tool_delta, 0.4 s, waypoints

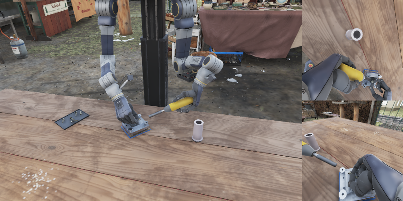R -86 617 792, 54 84 4, 9 0 -100, 0, tips 18 39 106, 19 54 107, 7 45 63, -10 43 56, -21 42 51. L 100 542 808, -94 34 -7, -35 -91 22, 28, tips 15 -24 124, 23 -68 125, 6 -67 123, -11 -42 56, -21 -42 51. Base. Camera 662, -2 54 84, 100 4 0

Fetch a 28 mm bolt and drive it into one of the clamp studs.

R500500500500500500501t500505498i501494497m500500501r500500500l500499500 L500501500500500500485t503471490i498513496m499511495r500500500l500500500 B500500500
